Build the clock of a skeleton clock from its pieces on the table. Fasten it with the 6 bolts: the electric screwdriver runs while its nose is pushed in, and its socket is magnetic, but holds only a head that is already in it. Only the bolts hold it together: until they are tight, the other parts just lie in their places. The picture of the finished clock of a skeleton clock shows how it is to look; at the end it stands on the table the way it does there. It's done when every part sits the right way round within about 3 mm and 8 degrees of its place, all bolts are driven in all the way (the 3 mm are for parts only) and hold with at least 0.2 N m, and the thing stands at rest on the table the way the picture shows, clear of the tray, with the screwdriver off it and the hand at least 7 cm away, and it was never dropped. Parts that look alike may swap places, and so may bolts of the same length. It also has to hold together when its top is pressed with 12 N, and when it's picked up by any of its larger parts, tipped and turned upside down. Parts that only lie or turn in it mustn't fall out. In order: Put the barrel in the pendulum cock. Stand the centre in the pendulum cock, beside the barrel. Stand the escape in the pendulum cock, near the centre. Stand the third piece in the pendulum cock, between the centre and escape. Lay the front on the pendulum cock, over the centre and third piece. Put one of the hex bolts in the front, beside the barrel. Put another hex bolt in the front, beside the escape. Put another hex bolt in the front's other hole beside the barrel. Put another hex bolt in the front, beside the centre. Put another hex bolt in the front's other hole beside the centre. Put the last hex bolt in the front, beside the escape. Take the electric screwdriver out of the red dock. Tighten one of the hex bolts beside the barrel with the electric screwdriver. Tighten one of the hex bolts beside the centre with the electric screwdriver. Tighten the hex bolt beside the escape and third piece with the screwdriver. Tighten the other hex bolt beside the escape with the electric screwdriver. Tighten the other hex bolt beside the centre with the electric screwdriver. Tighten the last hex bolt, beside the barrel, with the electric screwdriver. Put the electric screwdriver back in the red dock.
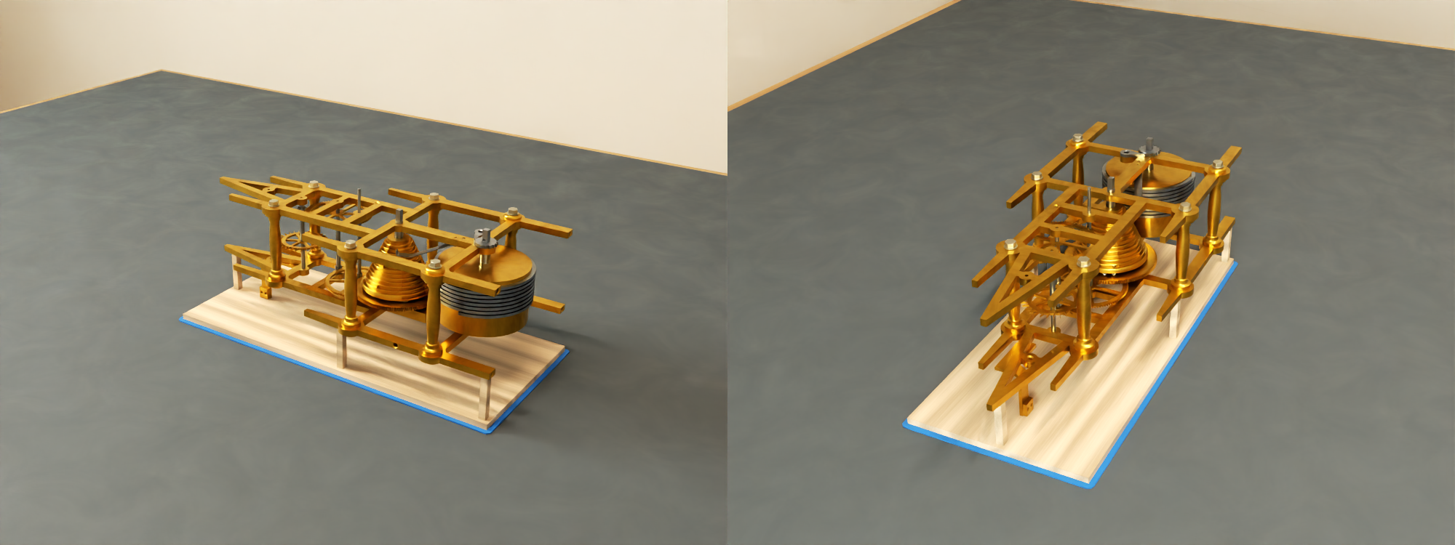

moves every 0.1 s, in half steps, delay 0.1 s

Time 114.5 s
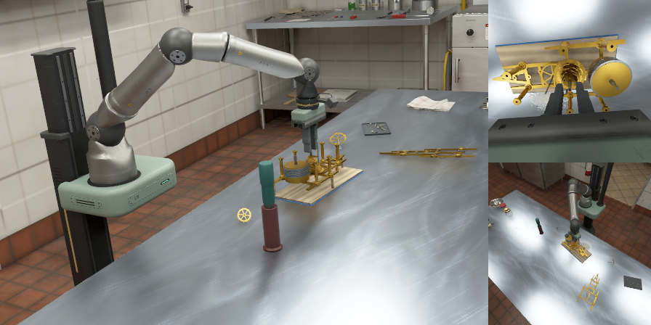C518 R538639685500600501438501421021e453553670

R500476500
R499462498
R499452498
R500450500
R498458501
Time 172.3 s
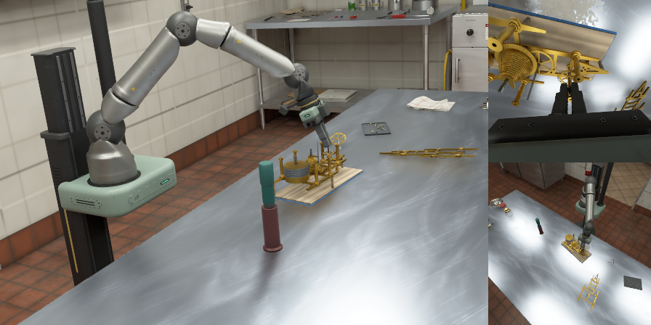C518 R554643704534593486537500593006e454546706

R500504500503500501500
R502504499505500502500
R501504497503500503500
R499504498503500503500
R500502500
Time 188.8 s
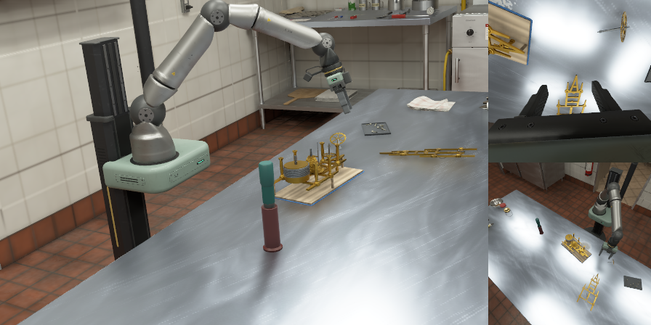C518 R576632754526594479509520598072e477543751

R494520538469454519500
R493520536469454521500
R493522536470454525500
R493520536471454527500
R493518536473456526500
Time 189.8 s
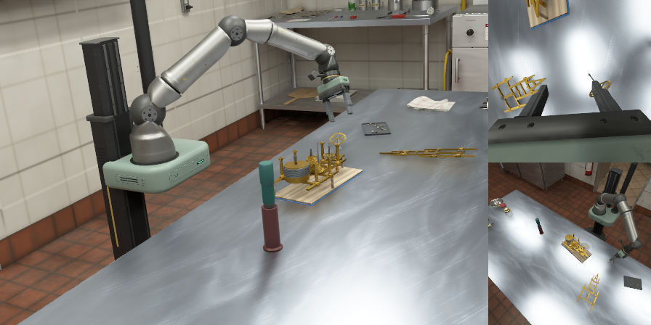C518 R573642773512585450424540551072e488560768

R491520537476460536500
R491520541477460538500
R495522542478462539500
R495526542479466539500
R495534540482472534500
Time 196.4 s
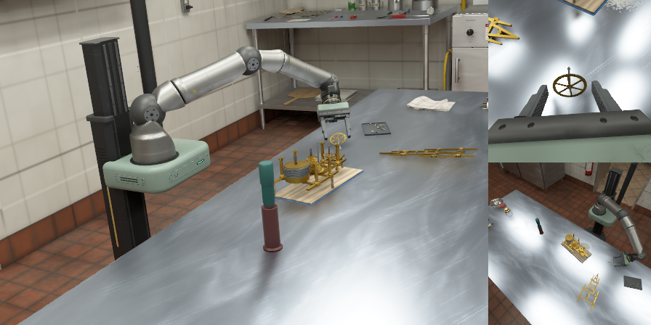C518 R570663780502571430400500497072e497585780

R501504496500498500500
hold
R500500500
R500500500500500500460
R500500500500500500460
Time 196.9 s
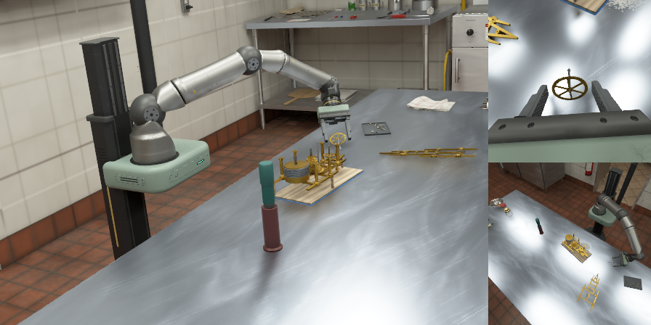C518 R570663779502571430400500497057e497585780

R500500500500500500460
R500500500500500500490
R500500500500500500490
R500500500500500500490
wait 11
R501496502
R501490504
R500480506
R498468507
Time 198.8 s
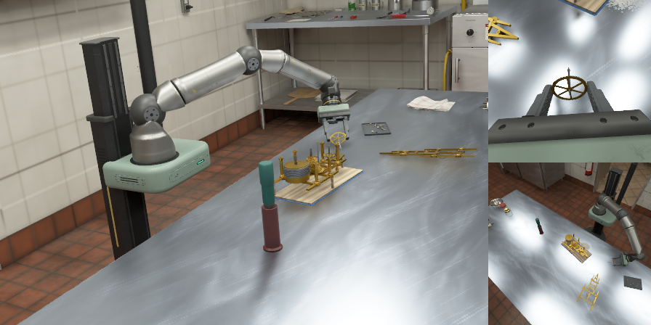C518 R570662780502571430400500497057e496584780

R496458508
R498450507
R500450506
R499462504
R499478503
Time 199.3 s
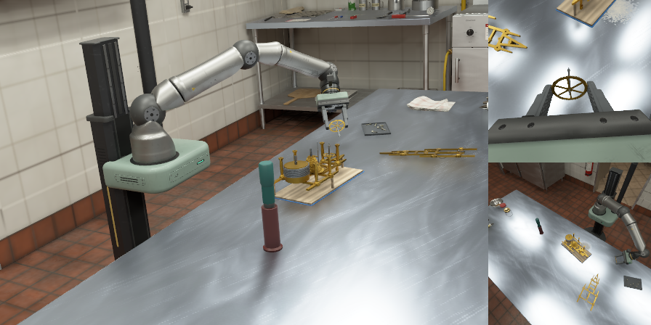C518 R570649782502571430400500496057e494578780

R500490500
hold
hold
hold
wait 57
R499498496502500499500
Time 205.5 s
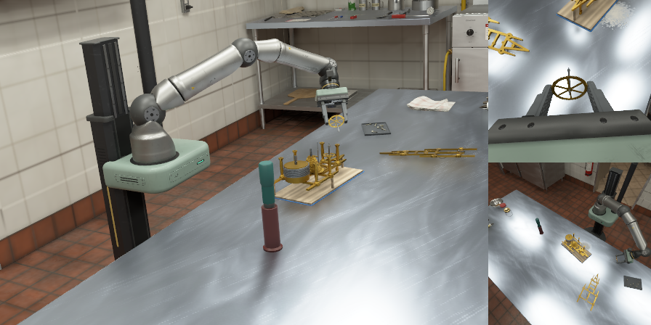C518 R570648782502571430400500497057e494578780

R498494488506502500500
R495488474511504501500
R493478456517504500500
R489468438523506500500
R487462426530508500500
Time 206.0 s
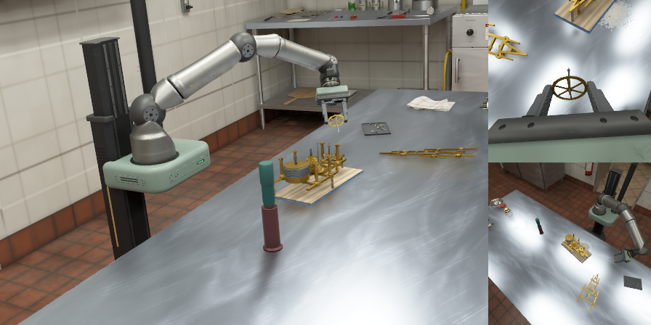C518 R569644774501578437400500499057e492566769

R484460421532508502500
R482458415532508502500
R482458415532508502500
R482458417532508502500
R482458417534508499500
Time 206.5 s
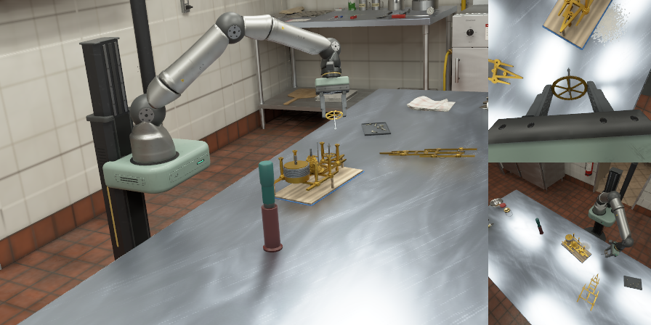C518 R564633752496593463400498506057e483549746

R482462415534508499500
R482468411534508499500
R483478408535508498500
R483486407535510498500
R483492407535510497500e473504414
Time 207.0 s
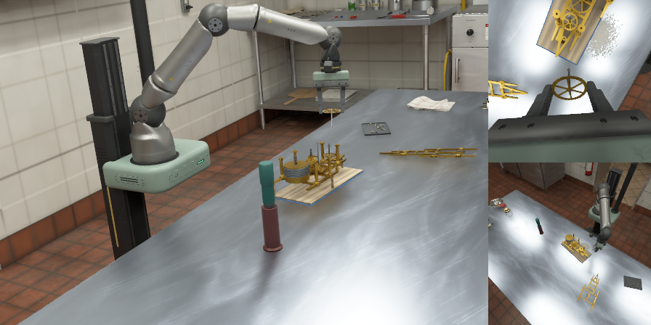C518 R559625728496600495401496513057e473543724

R483492408537508496500
R483488407537508496500
R484492410534510495500
R484504417532510495500
R487520432526506495500
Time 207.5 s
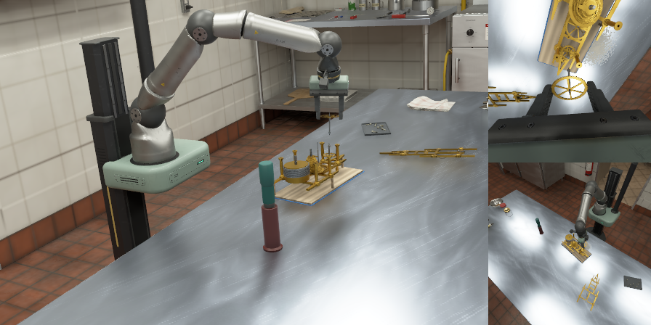C518 R554623701502595531402495521057e467548702

R493538460516504497500
R497552484
R498558494502500499500
R500552500
R498542501
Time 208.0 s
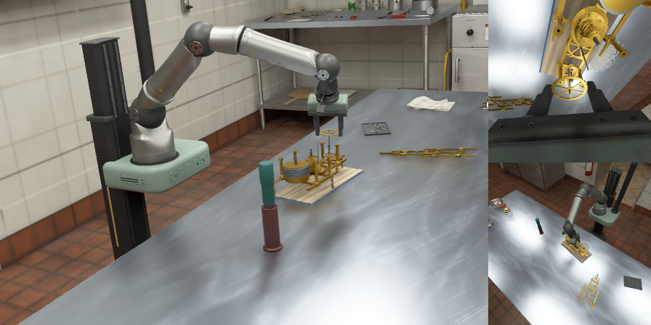C518 R553634695504592538403495522057e468554695

R497532503
R496526501
R496518501
R498508501
hold
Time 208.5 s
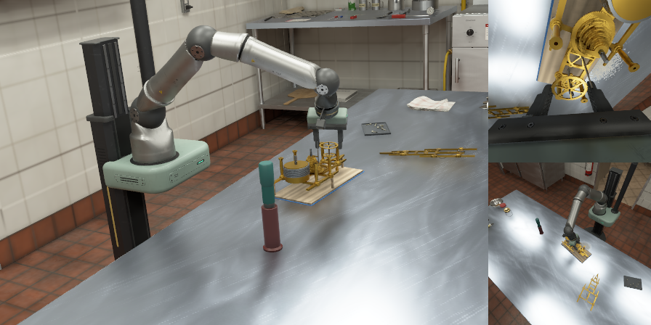C518 R553642696504592538403495522057e468556694

hold
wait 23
R498502501
hold
R498502501
hold
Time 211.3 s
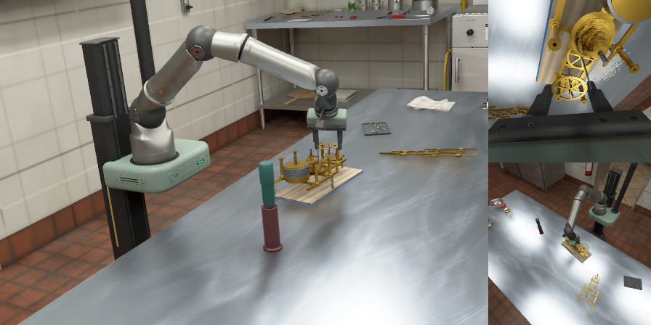C518 R552642696504592538403495522057e468555694

R498502501
R498502501
R498502501
R498502501
R497502499
R497502499
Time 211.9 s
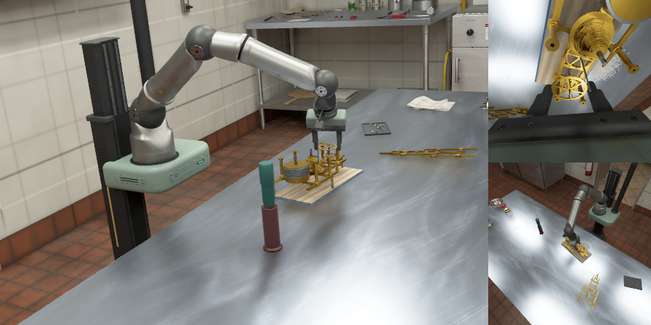C518 R552643696504592538403495522057e468555694

R498502501
R499502503
R498502501
R500502500
hold
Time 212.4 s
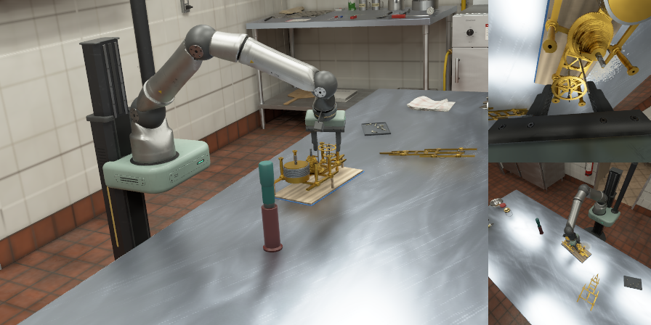C518 R551643696504592538403495522057e468555694

R501504502
R501504502
R501504502
R500504500
hold
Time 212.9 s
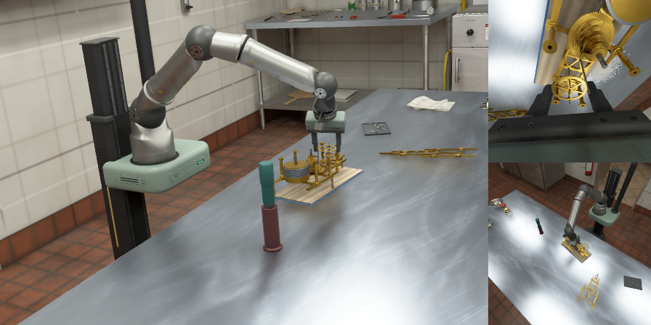C518 R551644697504592538403495522057e468555694

hold
hold
hold
hold
hold
hold
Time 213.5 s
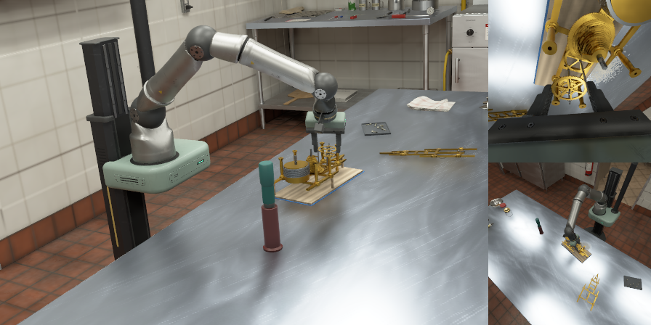C518 R551644697504592538403495522057e468556694

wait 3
R498500501501502497500
R498502501
R498502501499500498500
R498502501499498498500
R498502501499500498500
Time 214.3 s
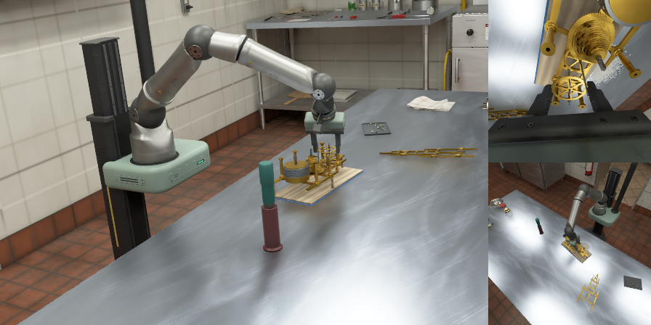C518 R551645697506593538403497523057e467555694

hold
R498500501500500500500
hold
hold
hold
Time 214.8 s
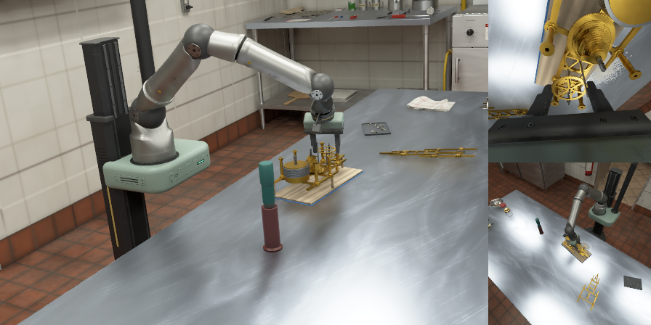C518 R551645697507593537403498523057e466554694

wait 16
R500500500
hold
hold
hold
hold
R500500500500500500514
R500500500500500500511
hold
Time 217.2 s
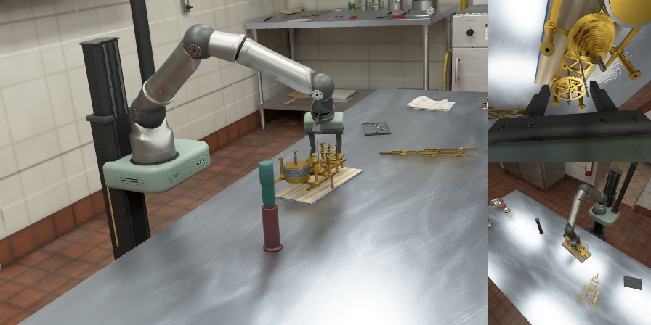C518 R551645697507592537403498523068e466554694

hold
hold
R499494498
R499488496
R497476492
R497466491
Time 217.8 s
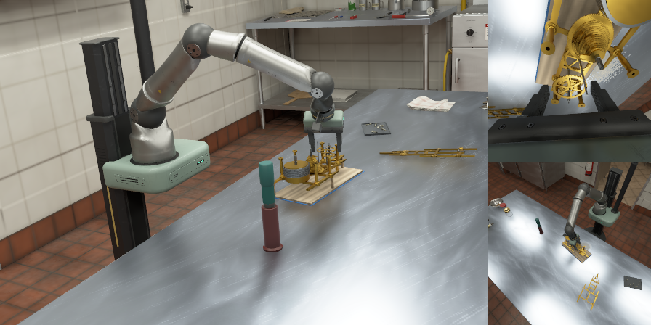C518 R551642696507592537403498523068e466553694

R497454491
R500448494
R501454496
R499468498
R499484498
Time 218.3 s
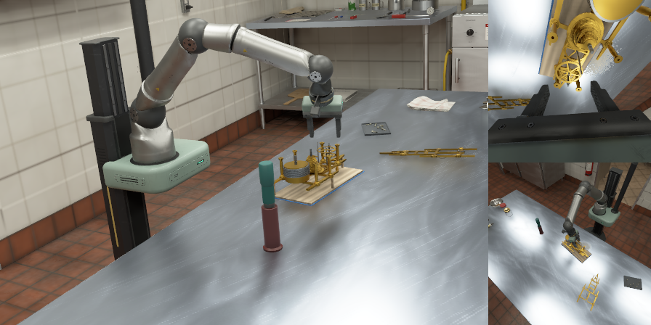C518 R550630694507593537403498523068e463550696

hold
hold
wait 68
B500502500
B500509500
B500519500
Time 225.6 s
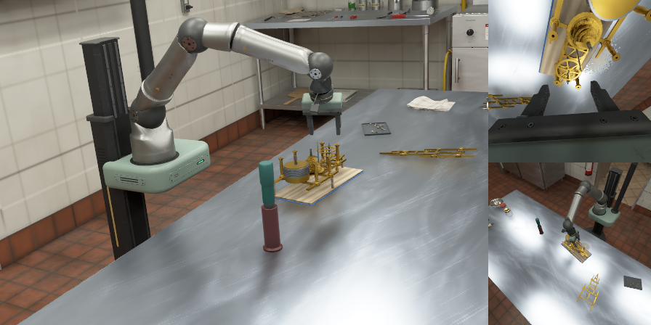C518 R551630694507592538403498523068e464550697

B500530500
B500539501
B500548501
B501554500
B501559500
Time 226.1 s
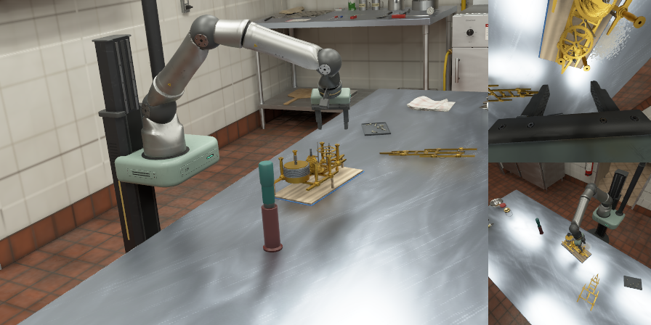C518 R563630715507592538403498523068e476550716

B500563501
B500567501
B500567500
B500566500
B500564501
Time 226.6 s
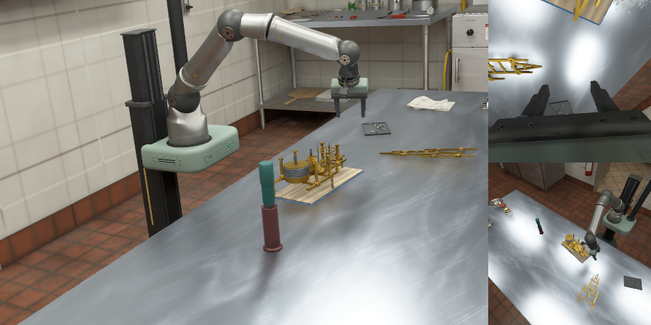C518 R580630743506592537403498523068e494550747

B500561501
B501555500
B501548500
B500540501
B500532501
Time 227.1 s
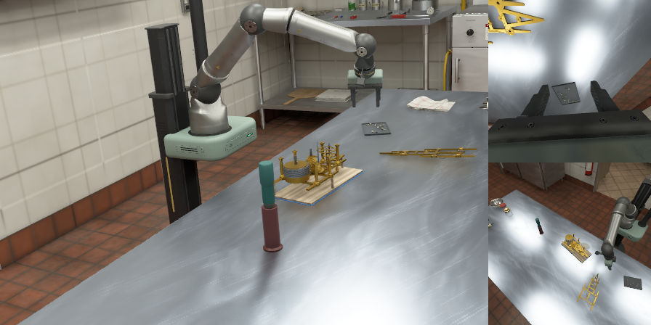C518 R596630769506593537403498522068e509550772

B500523500
B500512500
hold
hold
hold
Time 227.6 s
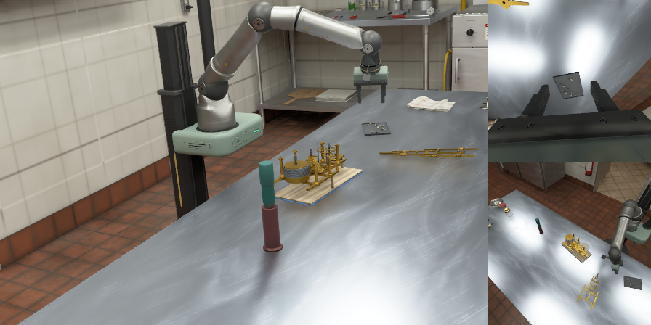C518 R600630776506593537403498522068e512550777

hold
hold
hold
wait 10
R500500500500500500504
R502502495498506501500
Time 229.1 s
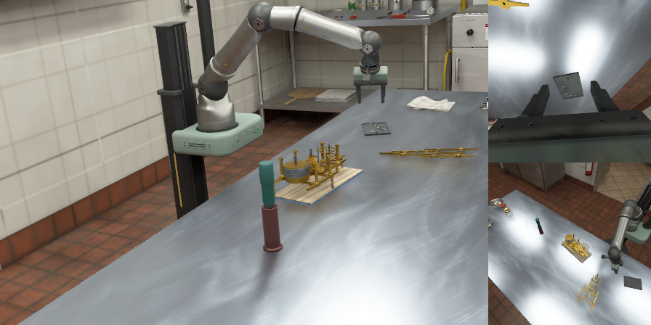C518 R600630776506592538403498522070e512550778

R509506489496512501500
R516510480493524504500
R522516471490534508500
R530520464487544506500
R534524457485552505500
